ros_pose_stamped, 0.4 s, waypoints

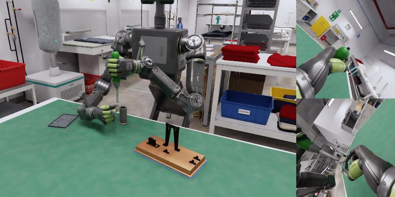R 449 3 137, -49 83 26, 86 50 1, 0, tips 17 39 106, 19 52 108, 6 43 71, -10 41 63, -21 40 57. L 481 -62 350, 48 -87 6, -86 -49 -12, 0, tips 35 -63 103, 20 -36 71, 5 -35 70, -9 -30 66, -21 -29 64. Base. Camera 1270 567 562, -83 -42 -36, -46 89 1
right_pose: {position: {x: 0.4492, y: 0.0032, z: 0.1372}, orientation: {x: -0.301, y: -0.528, z: -0.398, w: 0.688}}
right_gripper: {position: 0.0000}
right_thumb: {thumb_x: 0.0174, thumb_y: 0.0386, thumb_z: 0.1058}
right_index: {index_x: 0.0192, index_y: 0.0516, index_z: 0.1075}
right_middle: {middle_x: 0.0064, middle_y: 0.0434, middle_z: 0.0709}
right_ring: {ring_x: -0.0098, ring_y: 0.0411, ring_z: 0.0627}
right_little: {little_x: -0.0214, little_y: 0.0397, little_z: 0.0566}
left_pose: {position: {x: 0.4807, y: -0.0624, z: 0.3505}, orientation: {x: 0.566, y: -0.384, z: 0.650, w: 0.331}}
left_gripper: {position: 0.0000}
left_thumb: {thumb_x: 0.0355, thumb_y: -0.0629, thumb_z: 0.1030}
left_index: {index_x: 0.0197, index_y: -0.0360, index_z: 0.0707}
left_middle: {middle_x: 0.0053, middle_y: -0.0348, middle_z: 0.0703}
left_ring: {ring_x: -0.0089, ring_y: -0.0301, ring_z: 0.0656}
left_little: {little_x: -0.0211, little_y: -0.0290, little_z: 0.0644}
base: {forward: 0.0000, left: 0.0000, turn_left: 0.000}

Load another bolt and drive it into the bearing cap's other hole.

right_pose: {position: {x: 0.4488, y: 0.0032, z: 0.1380}, orientation: {x: -0.301, y: -0.528, z: -0.398, w: 0.688}}
right_gripper: {position: 0.0003}
right_thumb: {thumb_x: 0.0174, thumb_y: 0.0397, thumb_z: 0.1055}
right_index: {index_x: 0.0193, index_y: 0.0497, index_z: 0.1067}
right_middle: {middle_x: 0.0062, middle_y: 0.0438, middle_z: 0.0706}
right_ring: {ring_x: -0.0098, ring_y: 0.0412, ring_z: 0.0629}
right_little: {little_x: -0.0205, little_y: 0.0395, little_z: 0.0559}
left_pose: {position: {x: 0.4806, y: -0.0624, z: 0.3427}, orientation: {x: 0.569, y: -0.386, z: 0.648, w: 0.329}}
left_thumb: {thumb_x: 0.0343, thumb_y: -0.0655, thumb_z: 0.1012}
left_index: {index_x: 0.0213, index_y: -0.0438, index_z: 0.0560}
left_middle: {middle_x: 0.0053, middle_y: -0.0448, middle_z: 0.0548}
left_ring: {ring_x: -0.0107, ring_y: -0.0440, ring_z: 0.0548}
left_little: {little_x: -0.0205, little_y: -0.0389, little_z: 0.0473}
base: {forward: 0.0000, left: -0.0001, turn_left: 0.000}
